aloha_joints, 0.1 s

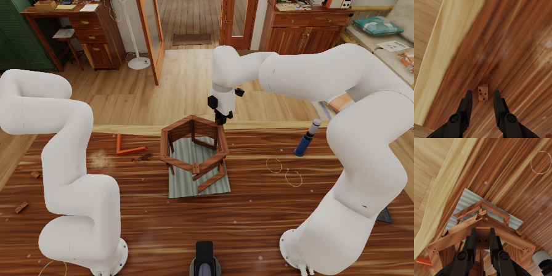R joints 43 8 -15 107 2 65 82, 504 -81 226, -2 -1 -100, -82 -58 2, 21. L joints 4 44 -44 94 35 57 -113, 570 635 70, 0 -1 -100, -87 -49 1, 36. Camera -83 -3 804, 64 -2 -77, -4 -100 0
[0.072, 0.765, -0.771, 1.648, 0.615, 0.992, -1.975, 0.41, 0.757, 0.147, -0.262, 1.870, 0.043, 1.143, 1.436, 0.24]

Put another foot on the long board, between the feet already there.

[0.070, 0.777, -0.760, 1.665, 0.632, 0.955, -1.974, 0.41, 0.756, 0.158, -0.260, 1.900, 0.049, 1.096, 1.448, 0.00]
